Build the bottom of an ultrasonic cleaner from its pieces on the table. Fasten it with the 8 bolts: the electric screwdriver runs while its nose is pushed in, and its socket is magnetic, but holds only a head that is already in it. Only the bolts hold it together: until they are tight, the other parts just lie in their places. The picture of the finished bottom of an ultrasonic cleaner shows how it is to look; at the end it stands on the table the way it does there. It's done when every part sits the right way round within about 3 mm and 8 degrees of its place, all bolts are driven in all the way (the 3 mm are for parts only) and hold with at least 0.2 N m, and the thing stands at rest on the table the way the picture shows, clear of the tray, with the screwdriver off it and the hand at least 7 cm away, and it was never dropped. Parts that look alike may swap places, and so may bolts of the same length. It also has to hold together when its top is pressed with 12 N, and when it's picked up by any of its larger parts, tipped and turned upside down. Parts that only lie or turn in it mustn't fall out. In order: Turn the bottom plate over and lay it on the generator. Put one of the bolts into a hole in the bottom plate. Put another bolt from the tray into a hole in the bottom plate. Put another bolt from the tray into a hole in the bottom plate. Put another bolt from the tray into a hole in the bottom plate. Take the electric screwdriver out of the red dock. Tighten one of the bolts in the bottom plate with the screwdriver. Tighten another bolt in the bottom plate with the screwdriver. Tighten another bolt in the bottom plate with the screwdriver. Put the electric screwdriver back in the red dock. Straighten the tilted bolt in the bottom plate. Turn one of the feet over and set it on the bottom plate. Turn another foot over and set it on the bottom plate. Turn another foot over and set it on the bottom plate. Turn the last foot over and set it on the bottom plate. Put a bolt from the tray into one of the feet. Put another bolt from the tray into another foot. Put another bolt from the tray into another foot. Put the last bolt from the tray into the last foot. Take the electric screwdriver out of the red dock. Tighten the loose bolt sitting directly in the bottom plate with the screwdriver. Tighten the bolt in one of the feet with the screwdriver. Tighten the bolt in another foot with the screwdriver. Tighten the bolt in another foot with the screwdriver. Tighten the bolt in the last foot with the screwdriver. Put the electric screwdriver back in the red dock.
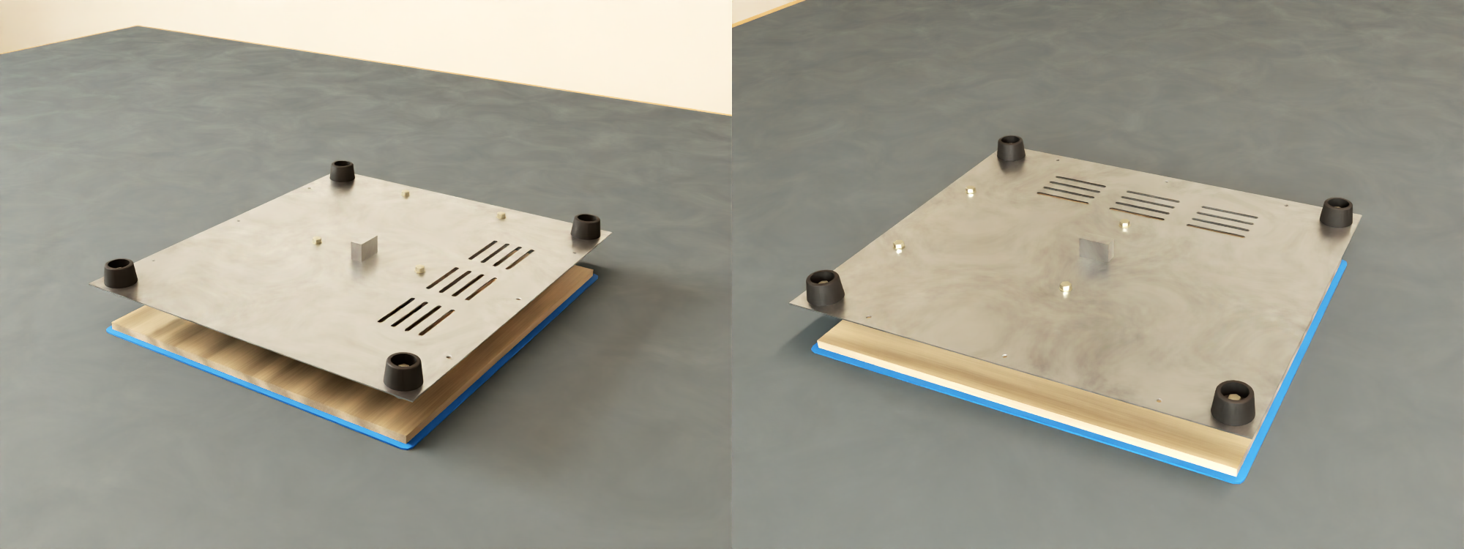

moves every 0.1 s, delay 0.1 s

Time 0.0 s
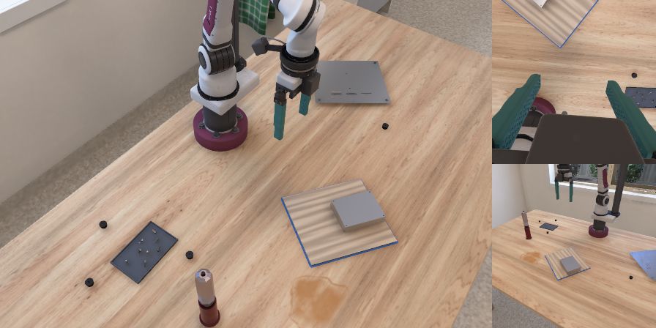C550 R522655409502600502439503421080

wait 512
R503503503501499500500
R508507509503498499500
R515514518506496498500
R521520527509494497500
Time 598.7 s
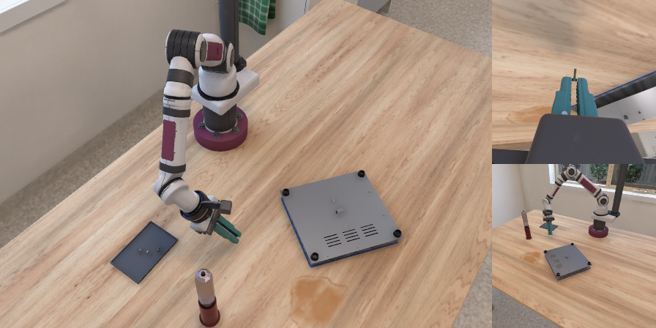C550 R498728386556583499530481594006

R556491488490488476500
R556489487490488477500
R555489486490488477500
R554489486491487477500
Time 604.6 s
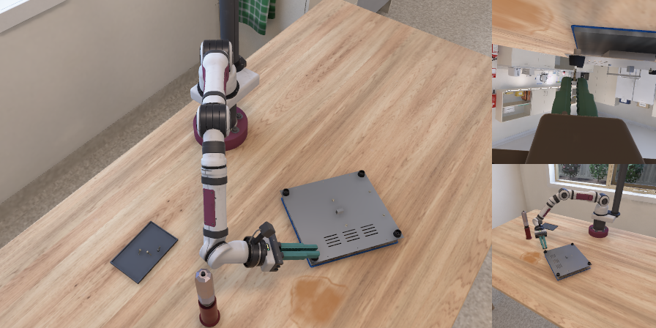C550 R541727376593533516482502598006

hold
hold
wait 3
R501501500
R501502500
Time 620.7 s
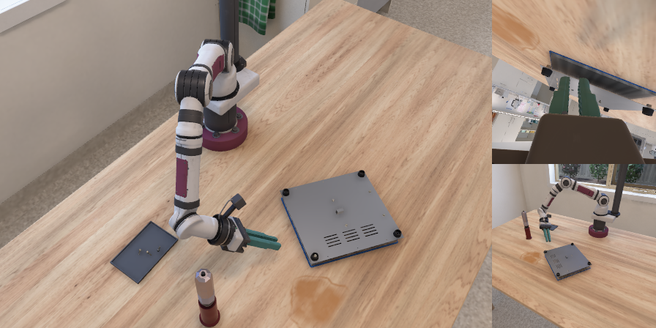C550 R515730383580559509466532588010

R445504505484484517500
R446503504485484517500
R446503504486484518500
R445503504486484518500
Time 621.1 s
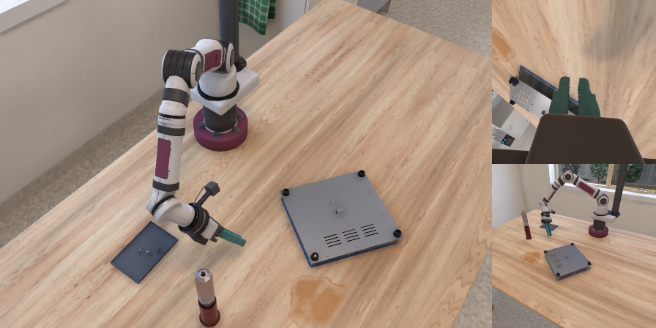C550 R493731386562578508441540570010

R444502503486484517500
R444502502487483517500
R445503501488483518500
R444503500488483518500
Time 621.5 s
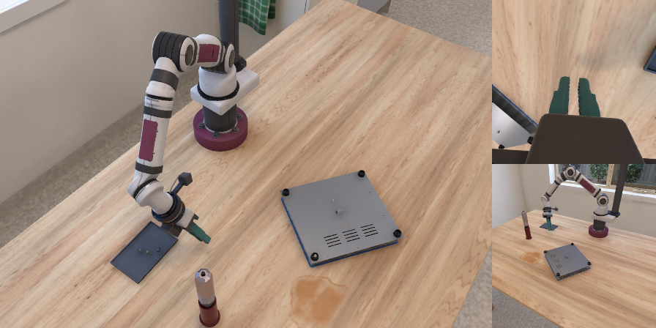C550 R470732387541591504419535547010

R444503499487483518500
R443503498488483518500
R444503497488483518500
R450504498489484516500
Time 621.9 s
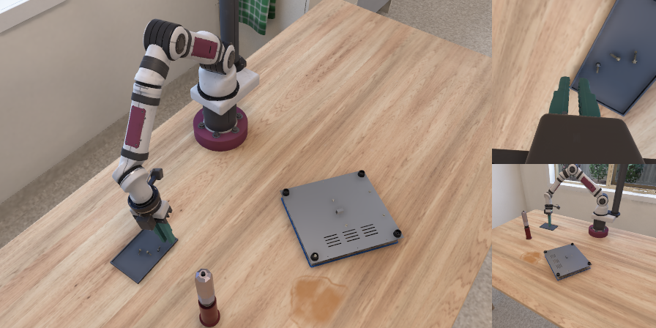C550 R448733387518598494404519521010

R457506499491486515500
R470510499494490511500
R485513499497495506500
R495509499
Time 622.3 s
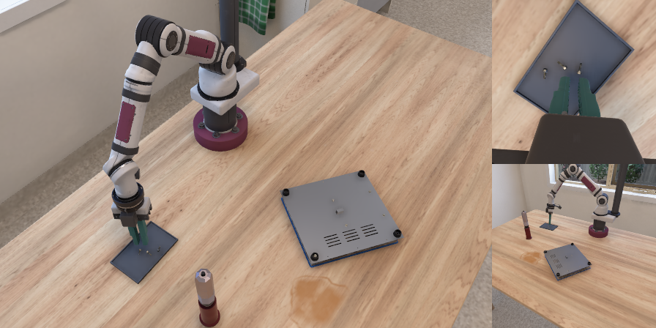C550 R433736386504599485400504503010

hold
R499501500500500501500
hold
R500500500
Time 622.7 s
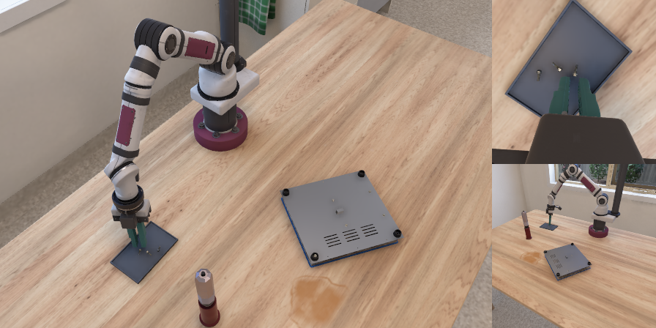C550 R432738386502599484400503502010

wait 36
R500501500500501500500
R500502499500505500500
R500503499500508500500
R500505499500509500500
